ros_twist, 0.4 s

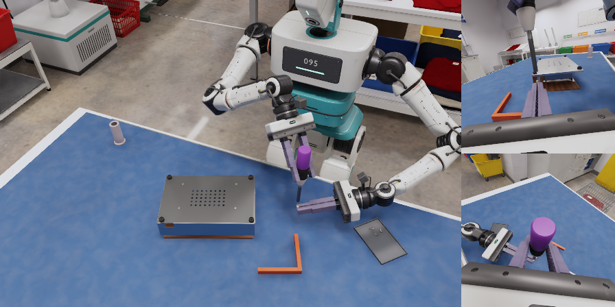R 528 137 279, 46 53 -71, 76 -65 1, 36. L 514 136 109, 55 -82 -14, -83 -55 0, 2. Base. Camera 1268 360 1111, -61 -38 -70, -49 87 -5

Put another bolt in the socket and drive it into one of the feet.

right_twist: {linear: {x: 0.001, y: 0.010, z: -0.028}, angular: {x: 0.00, y: 0.00, z: 0.00}}
right_gripper: {position: 0.000}
left_twist: {linear: {x: 0.000, y: 0.001, z: 0.000}, angular: {x: 0.00, y: 0.00, z: 0.00}}
left_gripper: {position: 0.000}
cmd_vel: {linear: {x: 0.000, y: 0.000}, angular: {z: 0.000}}
